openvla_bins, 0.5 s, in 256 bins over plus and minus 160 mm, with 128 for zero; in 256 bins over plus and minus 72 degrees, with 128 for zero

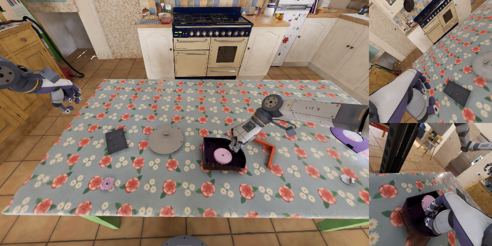R 232 109 622, -9 68 73, -89 28 -37, 3, tips 16 40 123, 23 57 125, 7 57 124, -10 43 56, -22 42 51. L -388 -56 503, -1 69 73, -2 73 -69, 11, tips 17 -29 106, 18 -65 108, 6 -43 74, -10 -40 66, -21 -39 59. Base. Camera 1379, 0 -69 -73

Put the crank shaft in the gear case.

128 129 128 128 128 128 0 128 128 128 128 128 128 128 128 127 128 128 128 128 128 128 128 128 128 128 128 128 30 128 128 128 128 128 128 128 128 128 128 128 128 128 128 128 128 128 128
